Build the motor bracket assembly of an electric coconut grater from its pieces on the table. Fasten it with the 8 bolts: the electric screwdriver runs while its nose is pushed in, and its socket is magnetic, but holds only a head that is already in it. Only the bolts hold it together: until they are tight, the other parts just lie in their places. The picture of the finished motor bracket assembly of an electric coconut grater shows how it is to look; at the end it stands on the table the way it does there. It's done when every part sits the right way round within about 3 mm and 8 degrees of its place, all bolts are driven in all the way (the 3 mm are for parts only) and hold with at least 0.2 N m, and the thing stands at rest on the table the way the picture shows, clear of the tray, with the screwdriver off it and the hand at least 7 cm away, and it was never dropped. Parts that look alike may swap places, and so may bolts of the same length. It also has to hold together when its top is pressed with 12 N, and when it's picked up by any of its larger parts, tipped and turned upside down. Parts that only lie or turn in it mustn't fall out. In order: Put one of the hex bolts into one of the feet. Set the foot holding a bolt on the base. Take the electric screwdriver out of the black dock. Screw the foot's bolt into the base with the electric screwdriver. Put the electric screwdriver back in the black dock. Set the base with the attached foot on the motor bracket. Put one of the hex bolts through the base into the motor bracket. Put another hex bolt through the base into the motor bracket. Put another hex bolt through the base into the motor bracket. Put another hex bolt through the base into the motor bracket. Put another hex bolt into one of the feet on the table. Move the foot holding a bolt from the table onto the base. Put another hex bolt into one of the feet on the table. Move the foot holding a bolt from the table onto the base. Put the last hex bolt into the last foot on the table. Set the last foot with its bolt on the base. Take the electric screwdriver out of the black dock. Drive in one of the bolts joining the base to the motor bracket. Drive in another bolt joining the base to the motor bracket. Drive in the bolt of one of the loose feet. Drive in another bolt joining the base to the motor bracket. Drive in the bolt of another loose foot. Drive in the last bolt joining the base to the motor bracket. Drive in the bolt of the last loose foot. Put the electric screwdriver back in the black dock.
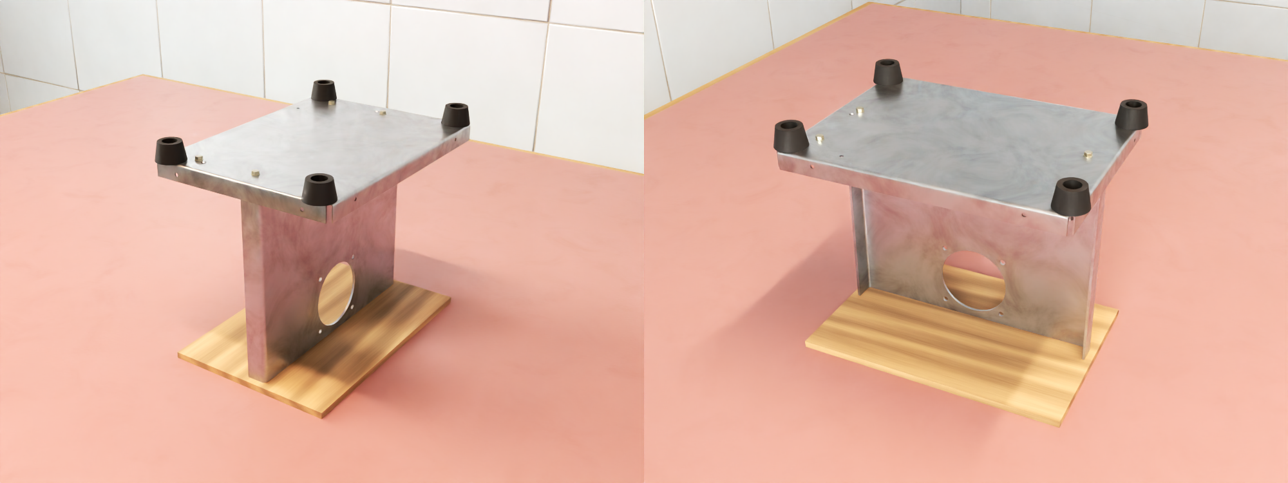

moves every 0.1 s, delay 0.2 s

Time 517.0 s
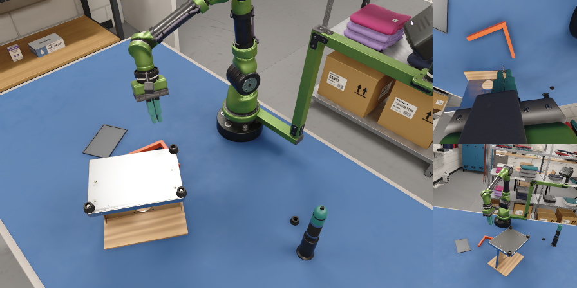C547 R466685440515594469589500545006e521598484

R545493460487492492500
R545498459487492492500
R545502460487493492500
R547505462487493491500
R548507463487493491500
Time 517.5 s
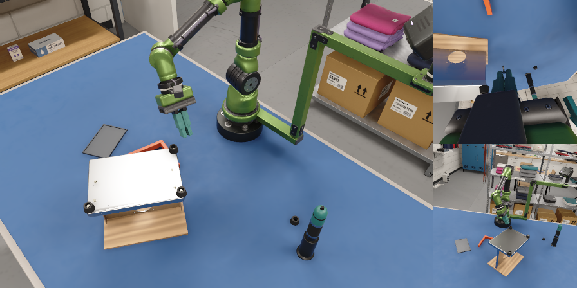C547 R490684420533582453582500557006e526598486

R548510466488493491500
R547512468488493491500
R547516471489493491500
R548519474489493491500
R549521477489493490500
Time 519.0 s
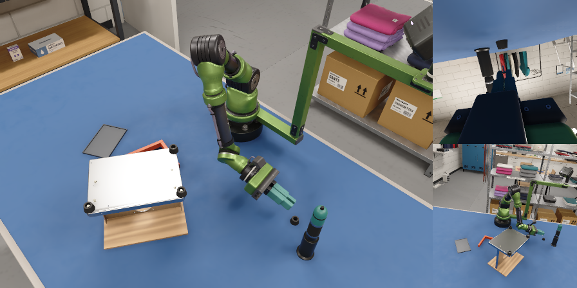C547 R561714385579526444558501582006e498624433

R503513498
R500508500500500500500e494509496
hold
R500501500
hold
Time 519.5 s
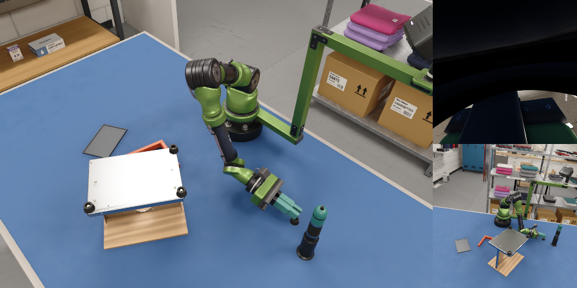C547 R563719384580524444557501582006e496632428

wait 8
R500502500
R500504499
R500505499
R500504500
hold
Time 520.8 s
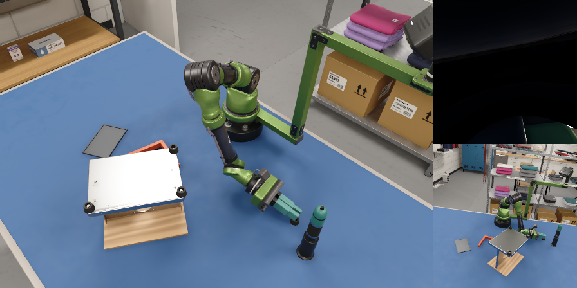C547 R563721384580524444557501582006e495633427

R500501500
hold
hold
hold
R500500500500500500516
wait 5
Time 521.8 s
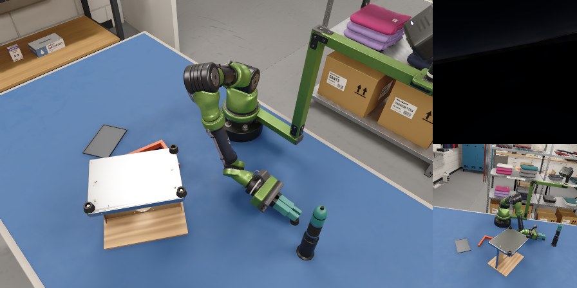C547 R563721384580524444557501582010e495634426

hold
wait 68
R500496500
R500491500500500500504
R500488502502498502500
R500487504504496505500
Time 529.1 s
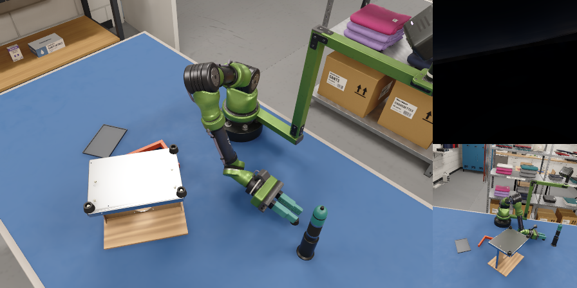C547 R563720384580524444557501582022e496632427

R500490506505494509500
R499494507507493512503
R498497508508492513500
R498498508508491514503
R498499508508492515500
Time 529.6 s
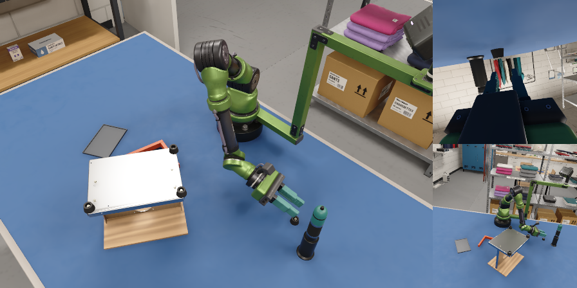C547 R563715386580540455549501587029e504618437

R498499508507492515504
R498499508507492515500
R497500507507492515500
R498500506506493516500
R497501506505493516506
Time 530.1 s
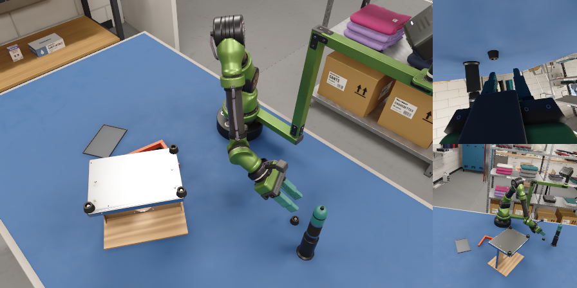C547 R562715391569568475533500594036e514609445

R497501506505493516500
R496502506505493516500
R497502506505493516500
R497502506504493517500
R497502503503493517500
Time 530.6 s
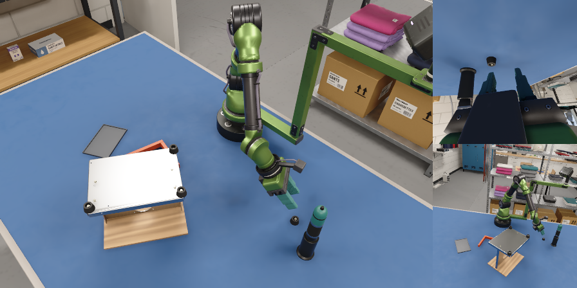C547 R560715394551585488522501598042e524606450

R498502501503493517500
R499504496503492516500e514504494
R500505491502491516500
R502507486501491516500e513510484
R505508482500490515500
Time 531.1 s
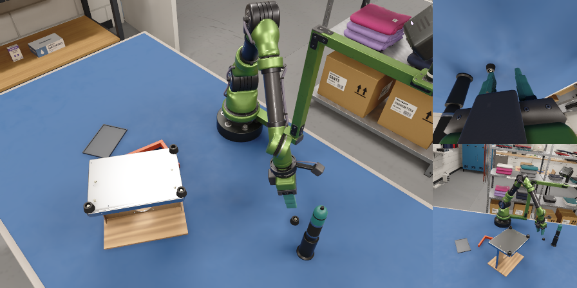C547 R559717394523597498508500600042e533607448

R506510481500491512500e511515480
R506511483500492509500e507514480
R503511488500495506500
R502512495e501508490
R501509499
